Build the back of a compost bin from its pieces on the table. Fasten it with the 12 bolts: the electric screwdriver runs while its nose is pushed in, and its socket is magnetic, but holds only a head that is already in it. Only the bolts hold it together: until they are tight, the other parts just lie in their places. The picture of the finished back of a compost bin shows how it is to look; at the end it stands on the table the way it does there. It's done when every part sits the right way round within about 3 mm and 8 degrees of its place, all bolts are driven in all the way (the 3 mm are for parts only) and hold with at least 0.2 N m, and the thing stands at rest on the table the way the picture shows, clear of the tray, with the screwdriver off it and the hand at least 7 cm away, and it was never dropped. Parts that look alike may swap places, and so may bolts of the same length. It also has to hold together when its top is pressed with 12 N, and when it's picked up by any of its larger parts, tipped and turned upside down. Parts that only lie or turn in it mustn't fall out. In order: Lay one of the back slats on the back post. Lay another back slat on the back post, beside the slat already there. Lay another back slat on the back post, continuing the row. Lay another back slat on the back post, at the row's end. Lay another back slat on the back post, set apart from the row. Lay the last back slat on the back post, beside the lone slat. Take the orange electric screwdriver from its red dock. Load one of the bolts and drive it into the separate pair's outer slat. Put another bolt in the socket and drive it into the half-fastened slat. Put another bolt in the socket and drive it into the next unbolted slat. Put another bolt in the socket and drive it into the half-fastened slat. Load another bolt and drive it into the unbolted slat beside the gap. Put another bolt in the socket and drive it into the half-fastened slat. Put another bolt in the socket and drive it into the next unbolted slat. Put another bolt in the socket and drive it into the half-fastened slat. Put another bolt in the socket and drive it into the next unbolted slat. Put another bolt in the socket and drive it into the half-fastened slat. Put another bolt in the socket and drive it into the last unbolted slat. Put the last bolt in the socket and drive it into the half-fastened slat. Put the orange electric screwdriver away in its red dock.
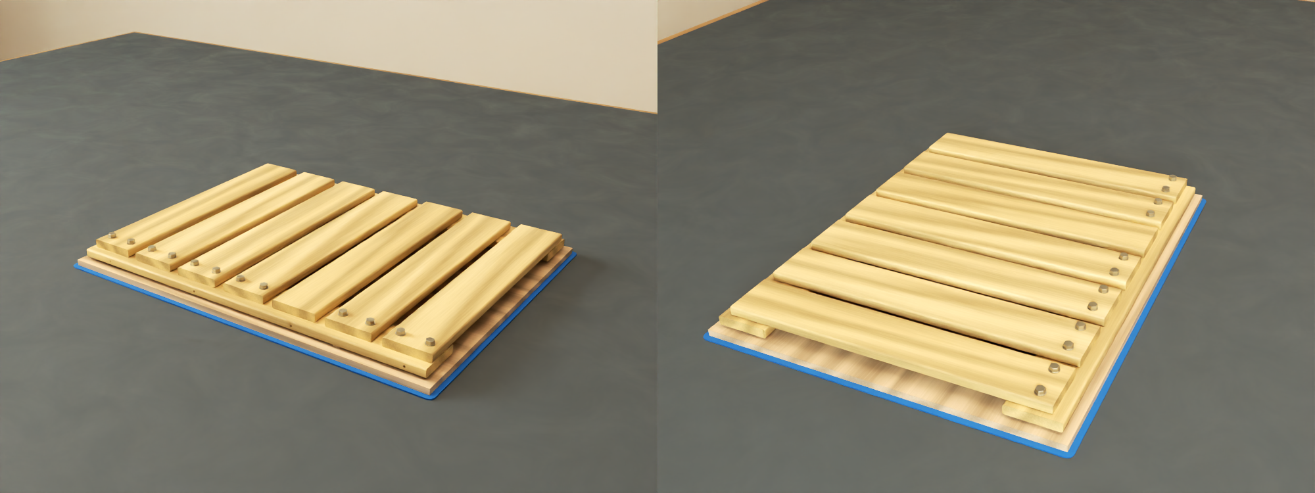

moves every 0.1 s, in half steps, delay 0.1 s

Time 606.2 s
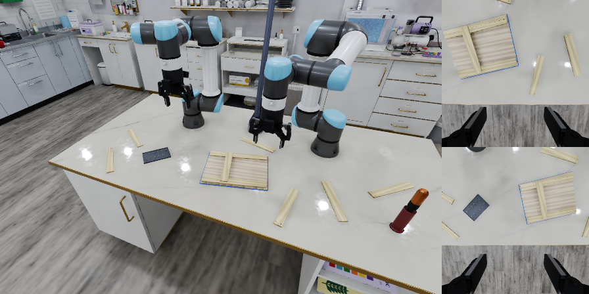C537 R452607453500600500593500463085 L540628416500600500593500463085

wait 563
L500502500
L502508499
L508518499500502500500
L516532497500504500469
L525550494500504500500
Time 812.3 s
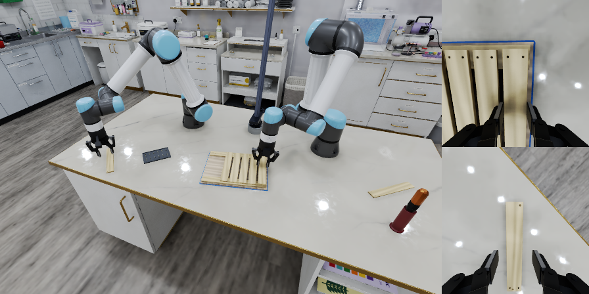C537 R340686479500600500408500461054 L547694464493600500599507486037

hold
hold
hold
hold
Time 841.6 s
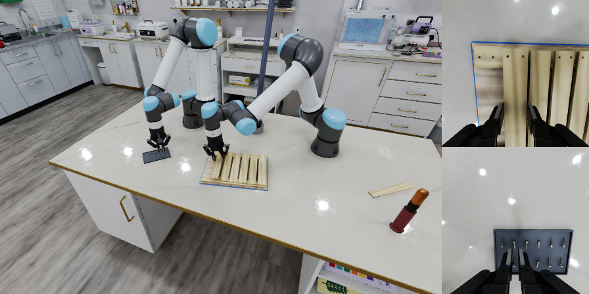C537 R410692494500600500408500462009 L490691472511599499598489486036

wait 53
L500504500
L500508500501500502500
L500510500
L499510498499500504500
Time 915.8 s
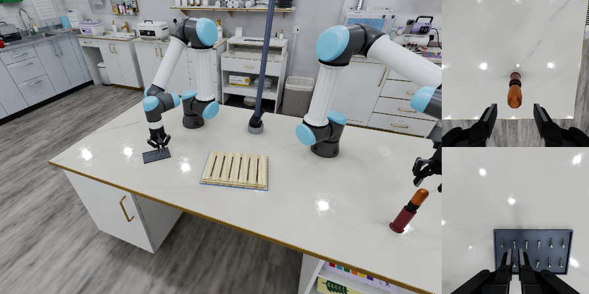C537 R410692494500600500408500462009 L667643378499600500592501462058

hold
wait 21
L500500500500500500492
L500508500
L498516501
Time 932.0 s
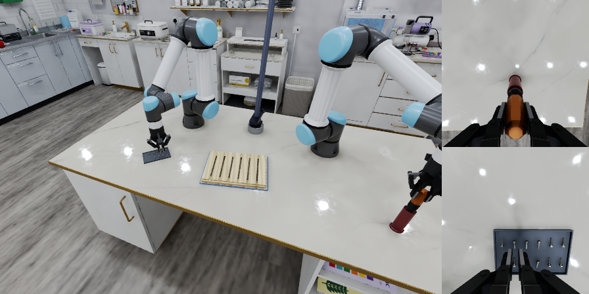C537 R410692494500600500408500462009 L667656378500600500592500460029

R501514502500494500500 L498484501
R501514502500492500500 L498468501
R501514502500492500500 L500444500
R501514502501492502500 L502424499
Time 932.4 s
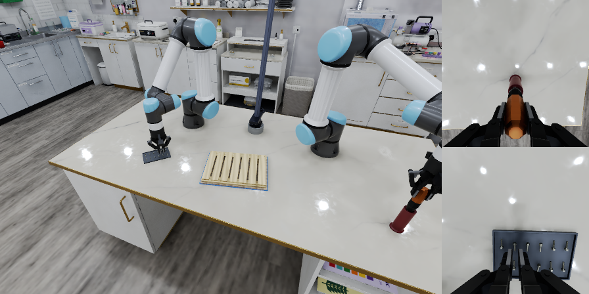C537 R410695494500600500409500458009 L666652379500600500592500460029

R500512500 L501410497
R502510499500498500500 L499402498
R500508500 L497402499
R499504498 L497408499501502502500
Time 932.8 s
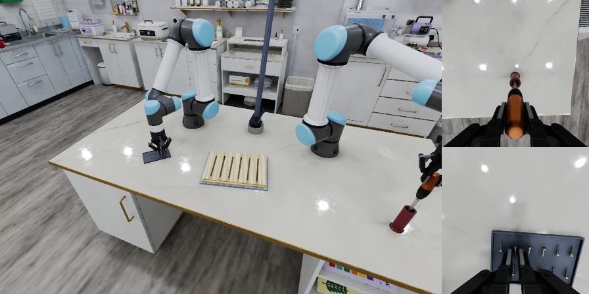C537 R410698494500600500411500455009 L666632378501600500592499460029

L491424505501504502500
L481444514501508502500
L467470523501514502500
L452490534499520504500
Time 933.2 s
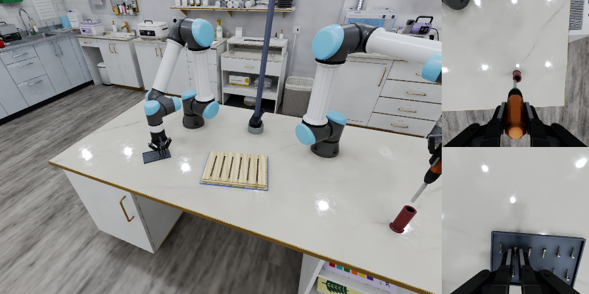C537 R410698494500600500411500455009 L663617380500600500590500456029

L435504546500526506500
L424508552498532507500
L415510556498534507500
L413508557496534508500
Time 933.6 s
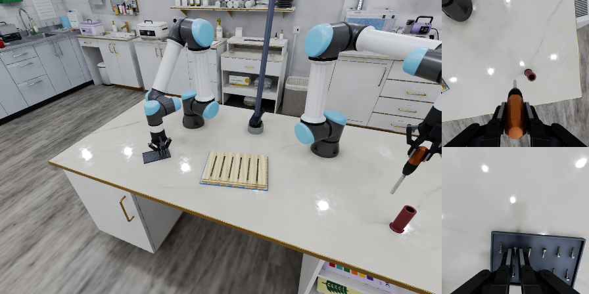C537 R410698494500600500411500455009 L648619391495600500579503438029

L409506558496536508500
L413506555496534508500
L413508555496534508500
L415512555496534508500
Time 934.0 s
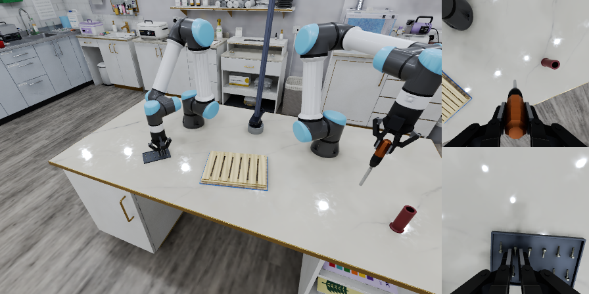C537 R410698494500600500411500455009 L629621403490599498559505420029

L413510555496536508500
L415508556494534508500
L418506558494534508500
L416506558494536508500
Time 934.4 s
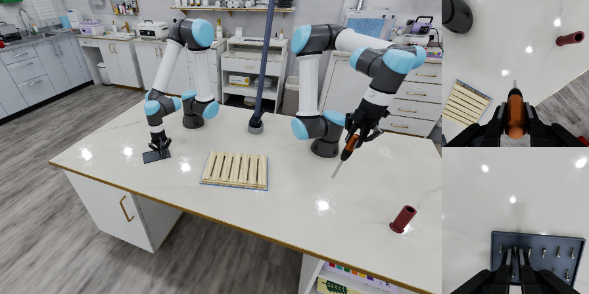C537 R410698494500600500411500455009 L610623416485599498536503407029

L413508557494536508500
L411508558492534509500
L413508557492532507500
L413508555490534507500
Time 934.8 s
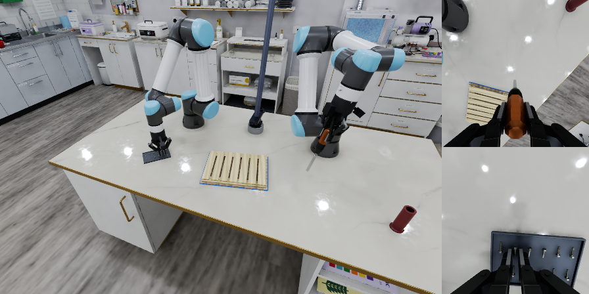C537 R410698494500600500411500455009 L591626429479598497510499400029

L413510555490534509500
L411510558492534509500
L413508557490534507500
L413510557490534507500
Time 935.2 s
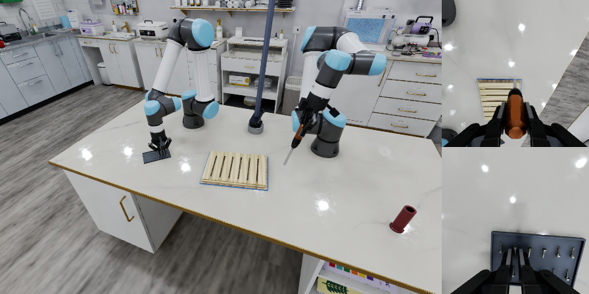C537 R410698494500600500411500455009 L571628441474597497484492402029

L415508555490534507500
L415508555488534508500
L415508555488534508500
L412508553488534508500
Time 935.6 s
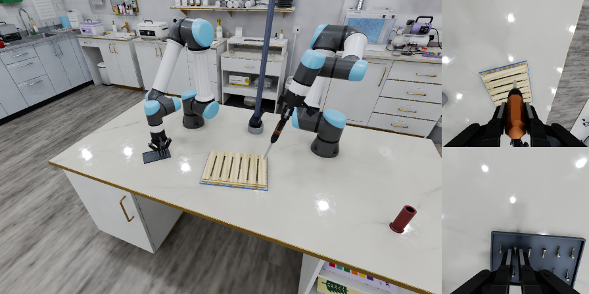C537 R410698494500600500411500455009 L553631454469595496460483410029

L412508553488532508500
L412510553488532508500
L411510556486532509500
L409508556486532509500
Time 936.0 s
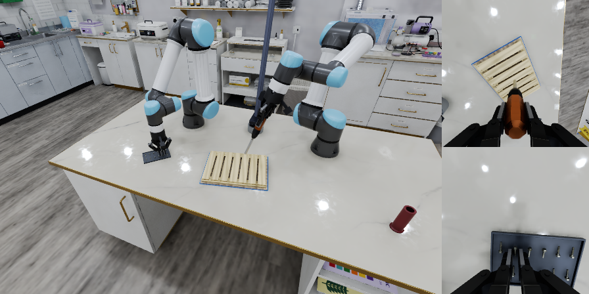C537 R410698494500600500411500455009 L534633466465593495440473425029

L409506556486534509500
L409510558485534507500
L412510560485532507500
L414510559486532509500
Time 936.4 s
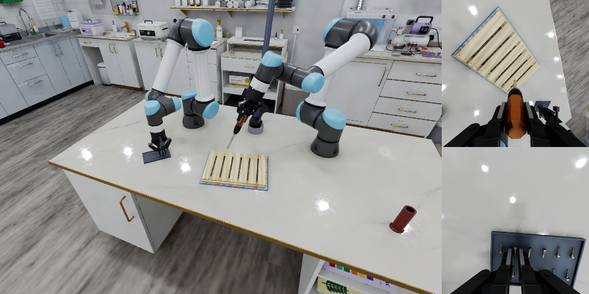C537 R410698494500600500411500455009 L514635479460591494424463446029

L411510558484532509500
L413508557483530507500
L418508553485528507500
L425506547485526507500
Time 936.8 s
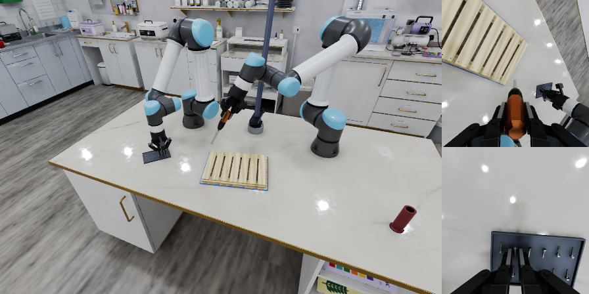C537 R410698494500600500411500455009 L496638492455589493416455470029

L440504536489520506500
L455504525493516504500
L471502514495510504500
L487500504497504503500
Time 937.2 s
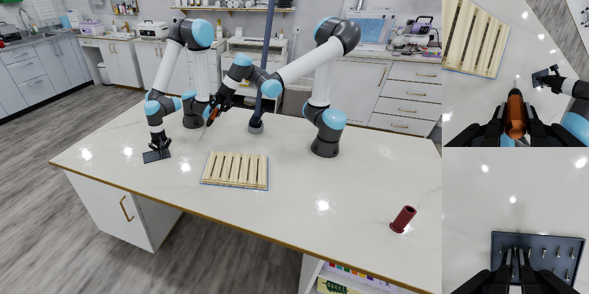C537 R410698494500600500411500455009 L484639500451587494414451486029

L494498500
hold
hold
hold
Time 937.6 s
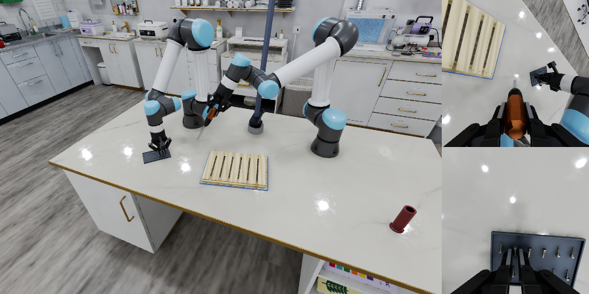C537 R410698494500600500411500455009 L483639500451587493414450487029

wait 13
R500504500500500500491
hold
hold
hold
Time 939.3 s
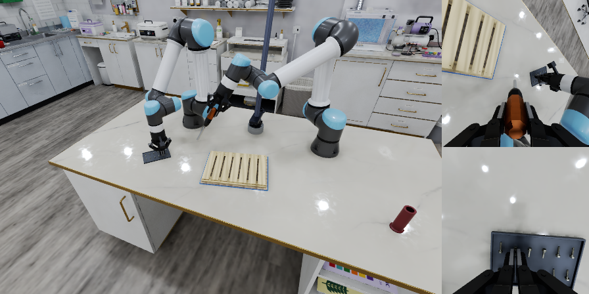C537 R410698494500600500411500455002 L483639500451587493414450487029

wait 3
R501500502
R501494502
R500482500
R499468498
R506466498501494496500
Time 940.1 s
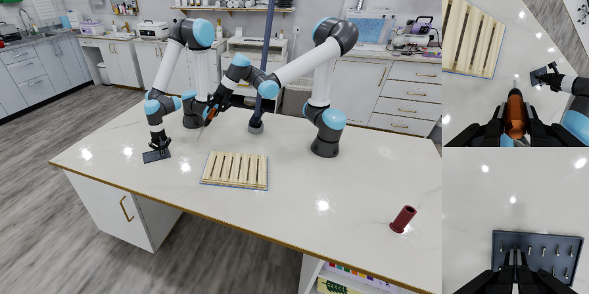C537 R410695494500600500411500455002 L483639500451587493414450487029

R516476499501486489500
R529484499501476483500
R542490499500464475500
R554492499499454465500
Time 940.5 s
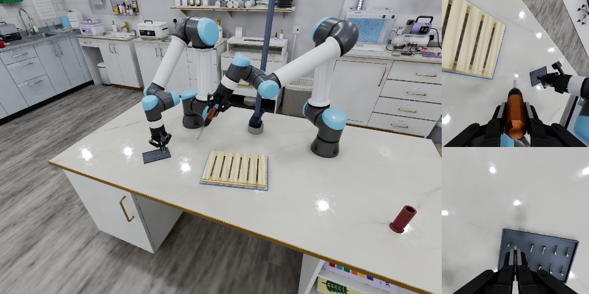C537 R415690494508600501418507443002 L483639500451587493414450487029

R568490502494446456500
R574488502489444453500
R578490500484442450500
R578492500479442448500
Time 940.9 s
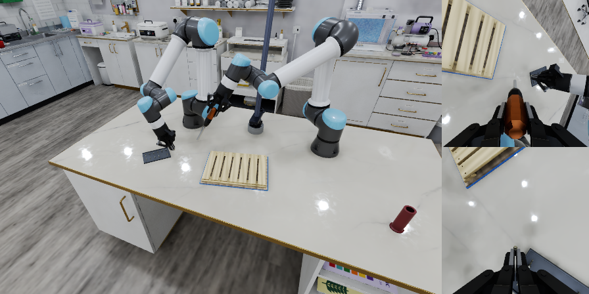C537 R430688494537593505453523415002 L483639500451587493414450487029

R576490501475446447500
R571488498473452450500
R565490498472458452500
R552490500475470462500
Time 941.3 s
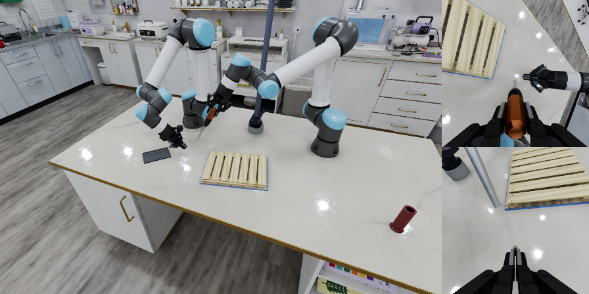C537 R446686494565575509498514401002 L483639500451587493414450487029

R540488502480478471500
R528488502486486481500
R515490500493494490500
R506494500
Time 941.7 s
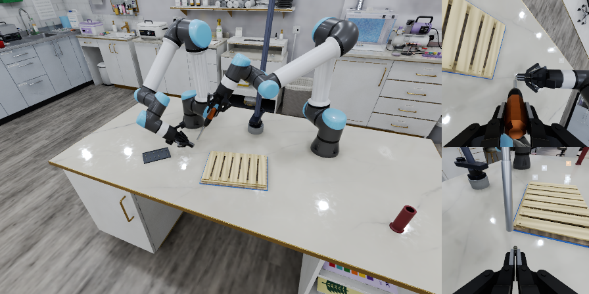C537 R454684494577563511514500401002 L483639500451587493414450487029

R502498499499498498500
hold
hold
hold
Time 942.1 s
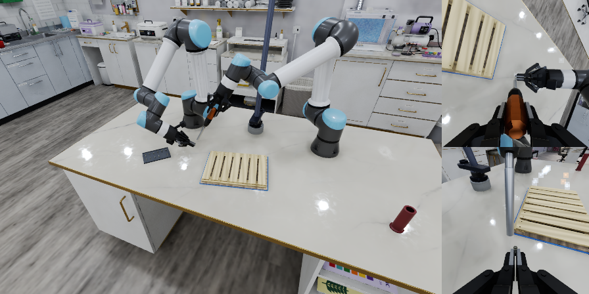C537 R454683494577563511515499401002 L483639500451587493414450487029

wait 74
R503498501501500497500
R506494505503502491500
R507492508503502484500
R509492510503500478500
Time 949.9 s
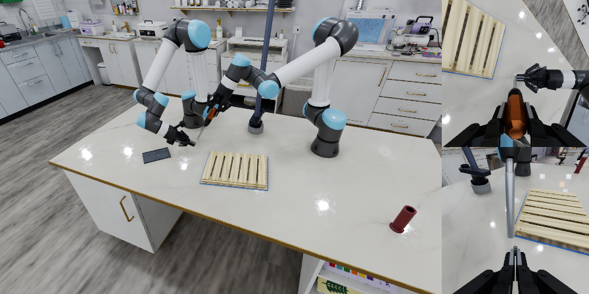C537 R455682495581558511514500401002 L483639500451587493414450487029

R511492507504500480500
R508490506502500487500
R504492505502500493500
R503494501
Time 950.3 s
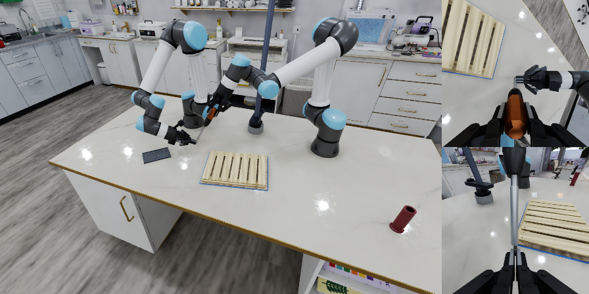C537 R457680496587548512513500401002 L483639500451587493414450487029

R502496499
R502496499
R503496501
R504496501 L500500500
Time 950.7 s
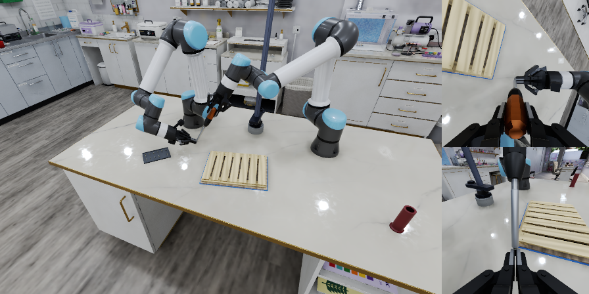C537 R457679496587548512514501401002 L483639500450587493414450487029

R504498501
R504500501
R504500501499500504500
R503498501498500513500
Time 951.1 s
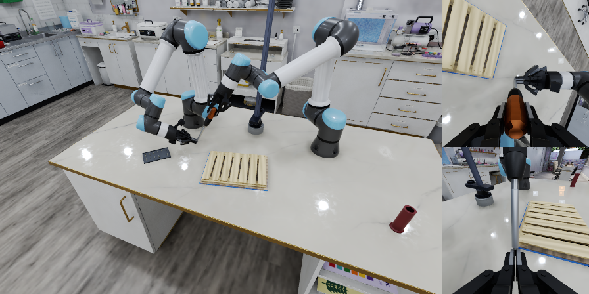C537 R458679496586550512514501401002 L483639500451587493414451487029

R502494499498500520500
R500494500497500522500
R502494499497500518500
R504492501
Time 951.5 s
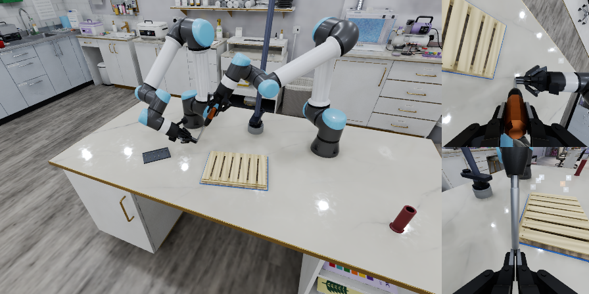C537 R458679496578562511514501401002 L483639500451587493414450487029

R505490503
R508490504
R507492502
hold
